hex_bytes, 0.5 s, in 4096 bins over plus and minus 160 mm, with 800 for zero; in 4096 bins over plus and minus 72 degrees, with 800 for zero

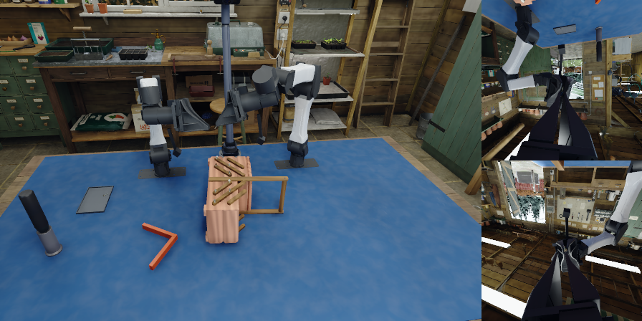R -103 429 834, 98 -12 -13, 16 26 95, 14. L -58 414 837, -95 30 7, -15 -25 -96, 6. Camera 744, 1 55 83, 100 -2 0

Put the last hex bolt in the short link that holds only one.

91E5D46CB9038708A9DB7ABC5B08B98C1988751FFF
